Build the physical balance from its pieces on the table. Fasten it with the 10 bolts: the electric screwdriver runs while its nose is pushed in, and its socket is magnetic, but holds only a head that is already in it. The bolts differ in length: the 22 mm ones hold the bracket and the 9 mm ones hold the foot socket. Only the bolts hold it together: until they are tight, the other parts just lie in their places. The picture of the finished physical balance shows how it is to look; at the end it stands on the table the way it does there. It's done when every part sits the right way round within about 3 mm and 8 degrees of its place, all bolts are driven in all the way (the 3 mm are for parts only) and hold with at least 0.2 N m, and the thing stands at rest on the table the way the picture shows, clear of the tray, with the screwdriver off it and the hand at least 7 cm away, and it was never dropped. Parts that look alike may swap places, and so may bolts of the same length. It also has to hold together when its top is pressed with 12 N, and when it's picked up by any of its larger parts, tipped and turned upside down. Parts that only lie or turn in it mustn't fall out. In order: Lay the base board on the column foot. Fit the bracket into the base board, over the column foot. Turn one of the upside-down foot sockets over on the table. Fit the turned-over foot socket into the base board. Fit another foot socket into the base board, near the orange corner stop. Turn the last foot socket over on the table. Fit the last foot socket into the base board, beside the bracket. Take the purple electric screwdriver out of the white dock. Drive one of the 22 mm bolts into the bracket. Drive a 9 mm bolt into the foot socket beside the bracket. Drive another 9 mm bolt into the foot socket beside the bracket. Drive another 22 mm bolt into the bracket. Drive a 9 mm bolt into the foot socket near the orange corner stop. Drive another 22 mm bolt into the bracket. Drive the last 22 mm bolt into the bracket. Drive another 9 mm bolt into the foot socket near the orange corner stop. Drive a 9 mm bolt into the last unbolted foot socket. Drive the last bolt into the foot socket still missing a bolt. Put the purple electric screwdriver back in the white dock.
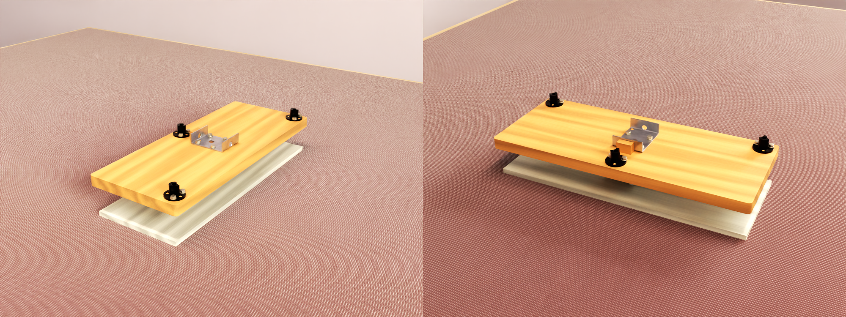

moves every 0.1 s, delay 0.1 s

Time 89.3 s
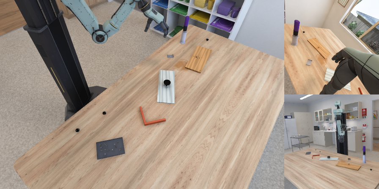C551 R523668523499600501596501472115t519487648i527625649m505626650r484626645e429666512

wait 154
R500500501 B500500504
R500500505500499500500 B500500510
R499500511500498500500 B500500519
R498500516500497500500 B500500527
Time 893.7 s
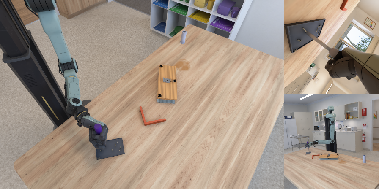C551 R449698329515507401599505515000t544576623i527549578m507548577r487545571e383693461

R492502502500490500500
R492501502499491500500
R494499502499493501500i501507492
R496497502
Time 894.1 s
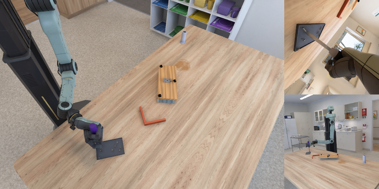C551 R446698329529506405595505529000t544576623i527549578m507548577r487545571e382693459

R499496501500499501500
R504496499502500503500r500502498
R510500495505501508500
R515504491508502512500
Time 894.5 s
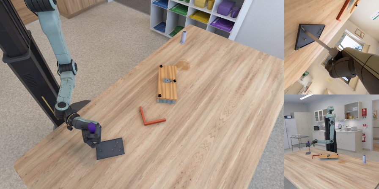C551 R446697329530509405595509531000t544576623i527549577m507548577r487545571e383692457

R517506489509502514500i501507493
R516508488510503515500
R515509489510503515500
R515510489510503515500
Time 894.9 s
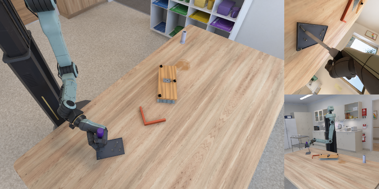C551 R453702324523526406592525529000t544576623i527549577m507548577r487545571e388691447

R515511490510503515500
R515512490510502515500
R514513491510502516500
R513514492509502516500
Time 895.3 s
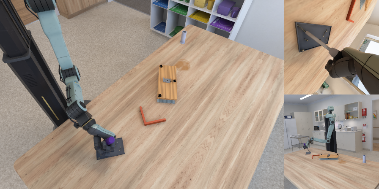C551 R460709320511542410585543531000t544576623i527549577m507548577r487545571e396686435

R512516493509502515500
R511518493509502515500
R509518493509502516500
R508518494509502516500
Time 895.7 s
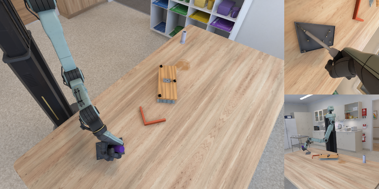C551 R464717317496554416574559534000t544576623i527549577m507548577r487545571e406680424

R506519495509502515500
R505519497509502514500
R503511499506501510500r499501497
R502502500
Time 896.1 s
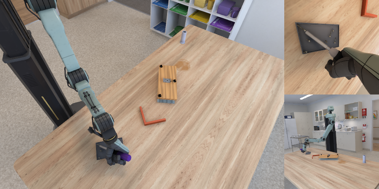C551 R466726315481560422560570539000t544576623i527549577m507548577r487545571e415672416

hold
hold
hold
hold
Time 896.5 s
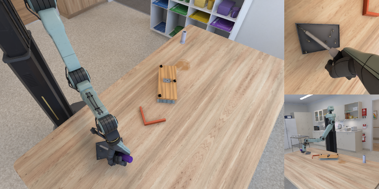C551 R466726315480560423559570540000t544576623i527549577m507548577r486545571e415671416

hold
Rr500502497
hold
hold
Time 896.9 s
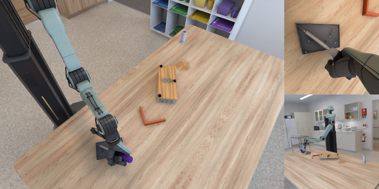C551 R466726315480560423559570540000t544576623i527549577m507548577r486545571e415671416

Rm499508496
hold
hold
Rr500502498
hold
hold
Ri500507493
Rm500507495r501501497
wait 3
Rm500508495
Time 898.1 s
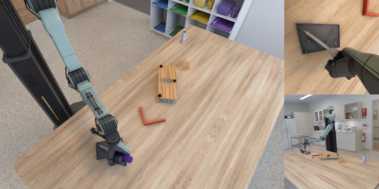C551 R466726315480560423559570540000t544576623i527549577m508548577r486545570e415671416

Ri501507493r500502497
hold
hold
Rr499501497
hold
Rm501508495
hold
hold
hold
hold
Rm499508496
Rr500502498
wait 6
Rm500507495
hold
R498500500500501499500
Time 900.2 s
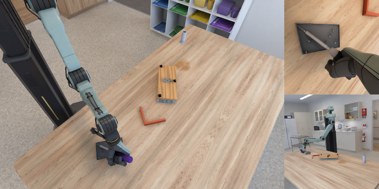C551 R466726315480560423559570540000t544576623i527549577m507548577r487545571e415671416

R497502500500502499500r500502497
R497503500
R497502500501501500500
R496501501
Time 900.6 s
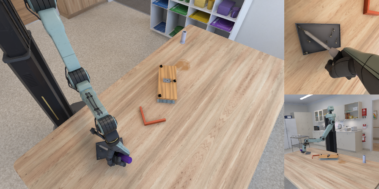C551 R465727314478561423560570539000t544576623i527549577m507548577r487545571e415672416

R496500502r500501497
R496499503
R495499502498501500500
R494498501494504503500
